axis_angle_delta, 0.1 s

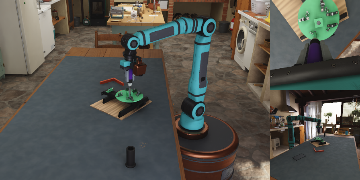R 504 301 215, 0 1 -100, -77 -64 -1, 29. Base. Camera 379 1782 846, 6 -90 -43, -100 -7 1

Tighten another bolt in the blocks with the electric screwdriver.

position: -0.1 0.0 -0.3; rotation: -0.98 -0.19 0.03 0.2; gripper: 0.0
